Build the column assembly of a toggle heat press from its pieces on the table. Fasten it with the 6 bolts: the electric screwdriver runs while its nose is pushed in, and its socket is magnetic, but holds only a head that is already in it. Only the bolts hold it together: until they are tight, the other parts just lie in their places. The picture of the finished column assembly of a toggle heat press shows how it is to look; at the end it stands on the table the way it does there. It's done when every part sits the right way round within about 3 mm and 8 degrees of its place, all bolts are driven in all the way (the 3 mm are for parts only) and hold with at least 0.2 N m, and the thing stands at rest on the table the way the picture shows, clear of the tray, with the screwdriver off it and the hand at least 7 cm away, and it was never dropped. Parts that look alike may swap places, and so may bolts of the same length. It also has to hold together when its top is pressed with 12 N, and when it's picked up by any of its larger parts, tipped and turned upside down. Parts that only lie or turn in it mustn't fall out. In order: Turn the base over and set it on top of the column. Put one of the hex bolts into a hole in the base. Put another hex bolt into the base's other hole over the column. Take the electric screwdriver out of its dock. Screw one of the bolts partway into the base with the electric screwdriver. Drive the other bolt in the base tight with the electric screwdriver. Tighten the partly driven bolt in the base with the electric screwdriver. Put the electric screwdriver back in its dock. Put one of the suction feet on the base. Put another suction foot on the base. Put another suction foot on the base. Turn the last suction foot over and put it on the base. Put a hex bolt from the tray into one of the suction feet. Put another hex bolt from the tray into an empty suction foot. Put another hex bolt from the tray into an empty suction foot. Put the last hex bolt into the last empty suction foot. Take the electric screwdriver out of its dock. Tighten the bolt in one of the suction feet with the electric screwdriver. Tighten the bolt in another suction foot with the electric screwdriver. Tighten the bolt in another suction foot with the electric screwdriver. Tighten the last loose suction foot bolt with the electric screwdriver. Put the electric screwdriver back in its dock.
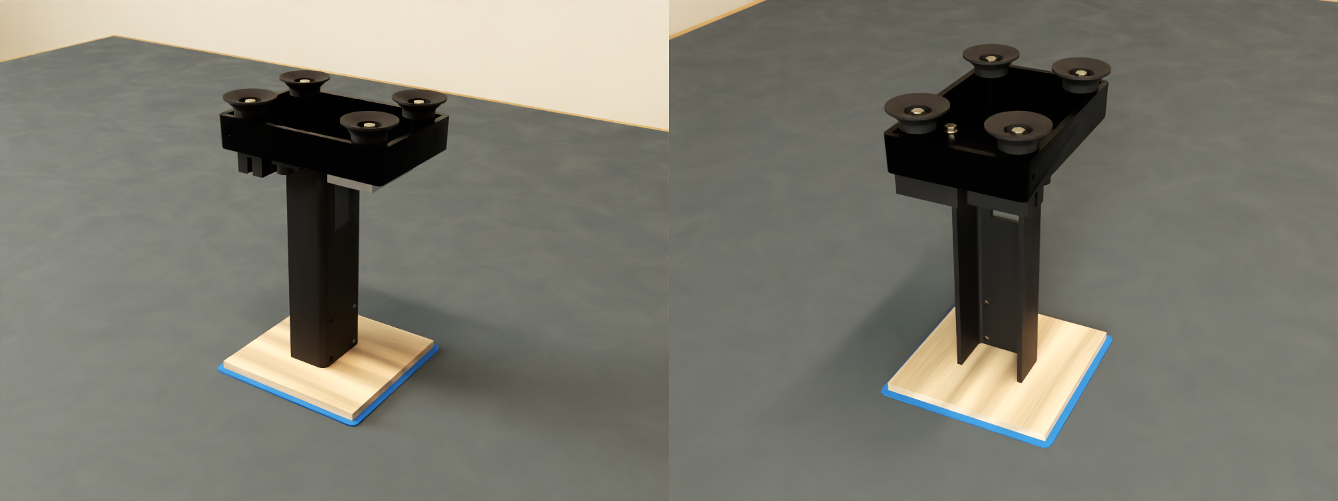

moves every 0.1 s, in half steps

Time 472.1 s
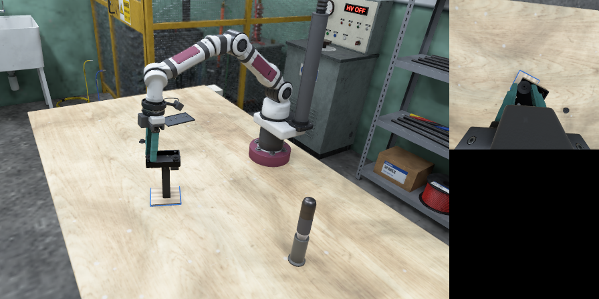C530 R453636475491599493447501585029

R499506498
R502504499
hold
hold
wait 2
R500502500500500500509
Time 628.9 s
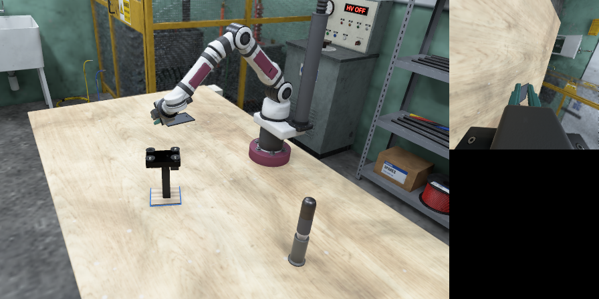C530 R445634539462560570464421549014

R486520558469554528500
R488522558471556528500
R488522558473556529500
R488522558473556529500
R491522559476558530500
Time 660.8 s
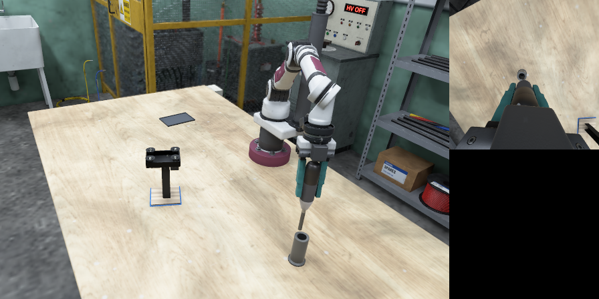C530 R559621420501599485400501497036

R450452530
R460466527
R472478519
R486488508
hold
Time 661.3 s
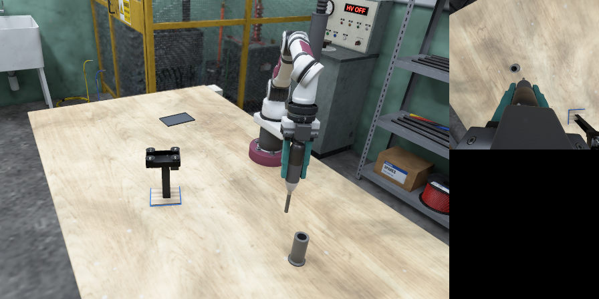C530 R550613425501599485400501497036

hold
hold
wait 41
R492498502500502500500
R481496506500506500500
R459492510500512500500
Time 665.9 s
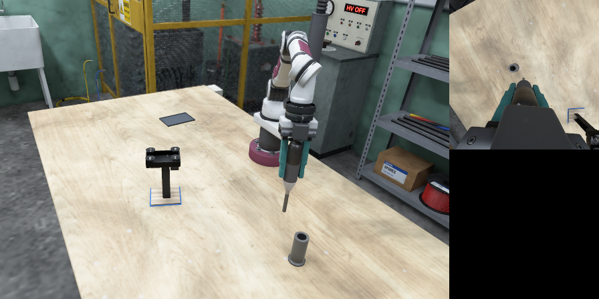C530 R548613426501599486400501499036

R439488514500516500500
R421486522500522500500
R406484528501526502500
R402484534501528502500
R403484540502528501500
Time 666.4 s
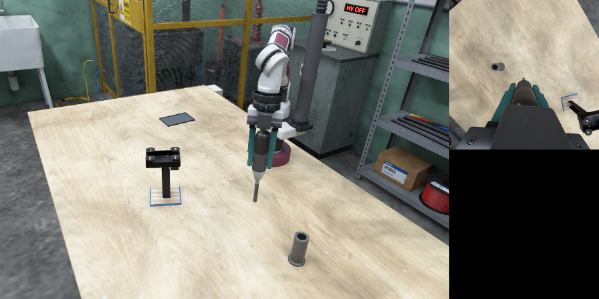C530 R530610431498599485401501517036

R406484543502530501500
R408482547501530502500
R409482552500530500500
R410482556500528500500
R415482559502528501500
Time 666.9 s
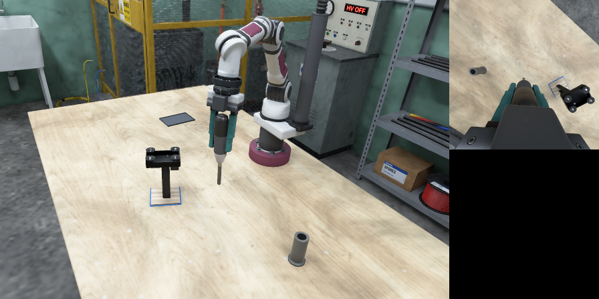C530 R503606445495599487411501545036

R418482562502530501500
R420484566501530502500
R423484569501530502500
R427482570501528502500
R430482571501528502500
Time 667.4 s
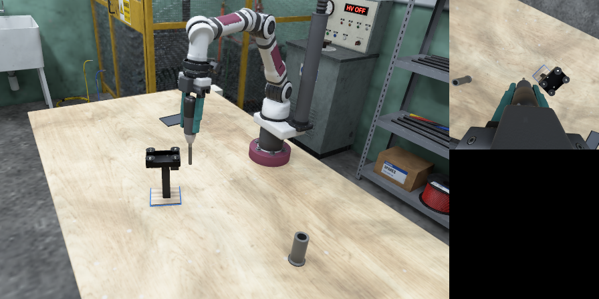C530 R482602463491599489425501567036

R440484566501526502500
R453486558502524499500
R467488543502516499500
R479492527501510502500
R489494514501506502500
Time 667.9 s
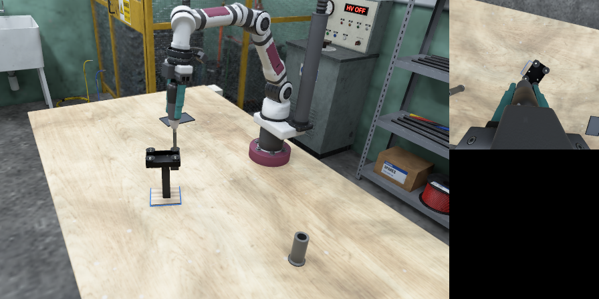C530 R471599476489599490438501579036

hold
hold
hold
hold
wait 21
R501508504
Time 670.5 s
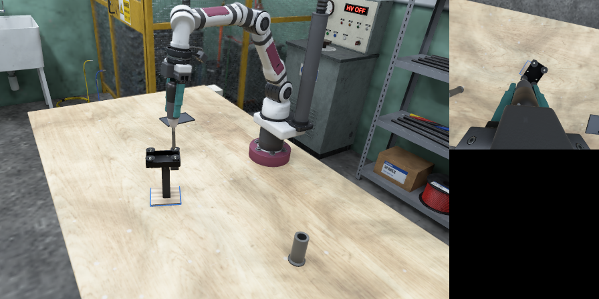C530 R470599476489599491439500579036

R504518507
R505524509
R504524507
R501520504
R501516502
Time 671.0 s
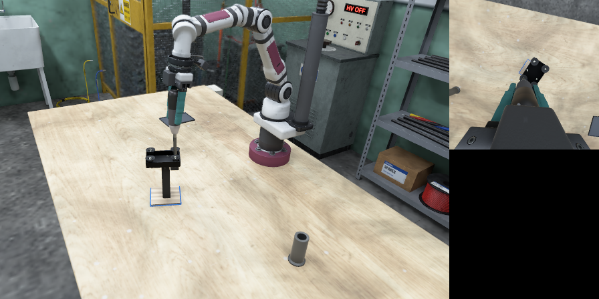C530 R471606478489599491439501579036

R500510500
R500504500
R500502500
R500502500
R500502500
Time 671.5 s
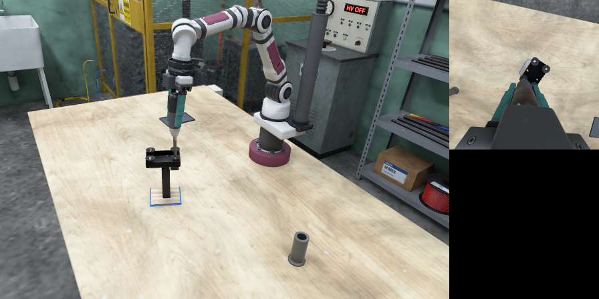C530 R471607478489599491439501579036

hold
R502500499
hold
R502498499
hold
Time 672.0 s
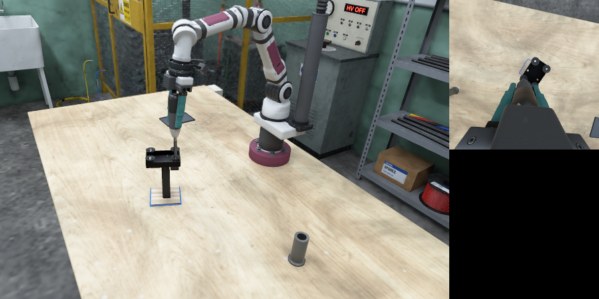C530 R471608478489599491439501579036

R502496499
hold
R500496500
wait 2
R500500500
hold
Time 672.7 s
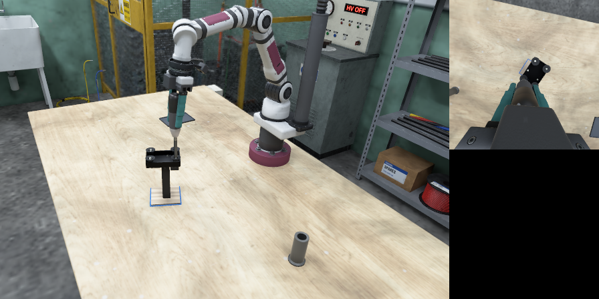C530 R471608478489599491439501579036

R501500502
R501500502
R500500500
hold
hold
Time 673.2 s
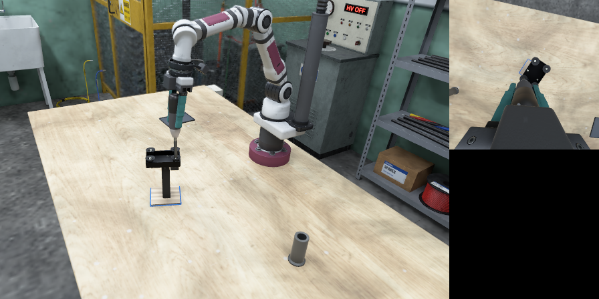C530 R471608478489599491439500579036

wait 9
R500498500
R500496500
hold
R501496502
R500496500
hold
R500500500
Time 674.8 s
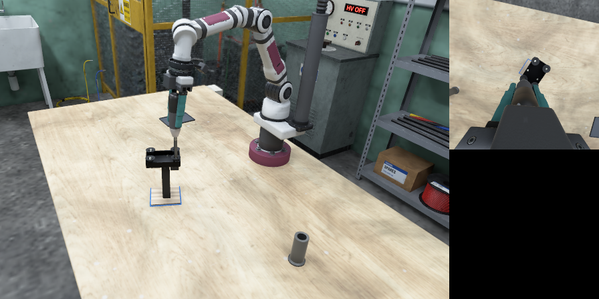C530 R471607478489599491439501579036

hold
hold
R500500500
hold
hold
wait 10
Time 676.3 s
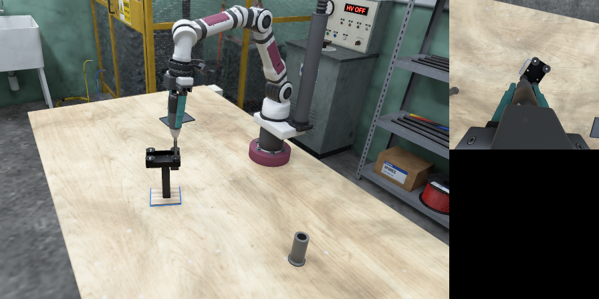C530 R471608478489599491439501579036

hold
R500500500
R500502500
hold
R500504500
R500506500
R500506500
R500506500
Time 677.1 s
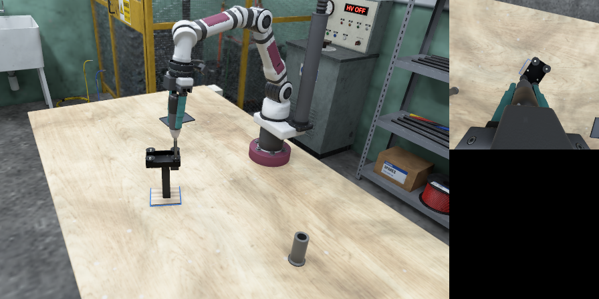C530 R471608478489599491439501579036

hold
hold
hold
R500506500
hold
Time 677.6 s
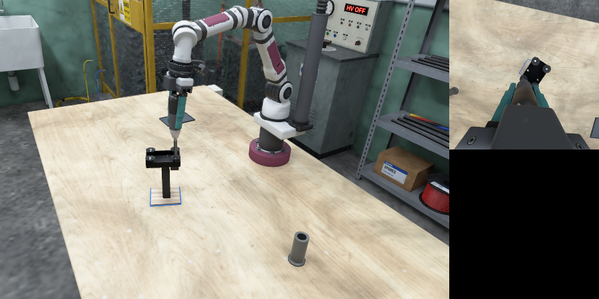C530 R471609478489599491439501579036

hold
hold
hold
hold
R500506500
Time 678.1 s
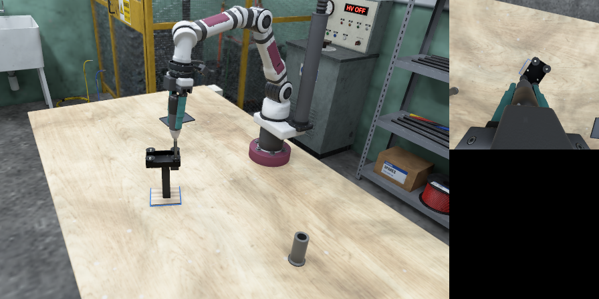C530 R471609478489599491439501579036

hold
hold
hold
hold
R500506500
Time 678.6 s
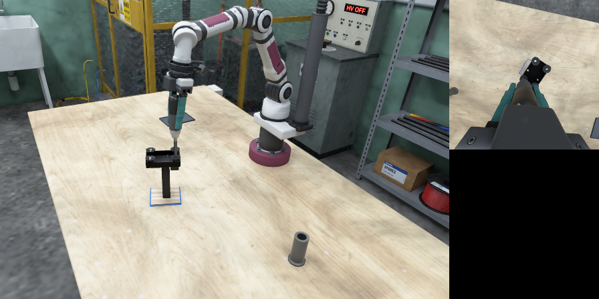C530 R471609478489599491439501579036

hold
hold
R500506500
hold
hold
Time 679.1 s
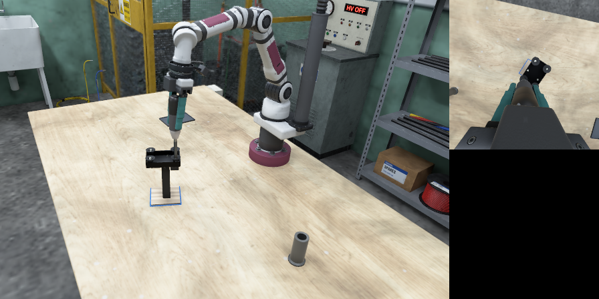C530 R471609478489599491439501579036

R500506500
hold
hold
R500506500
hold
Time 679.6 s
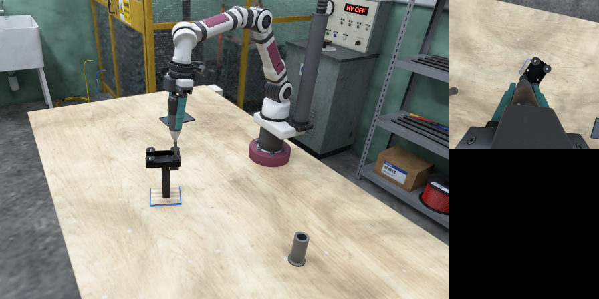C530 R471609478489599491439501579036

hold
R500506500
hold
R500506500
hold
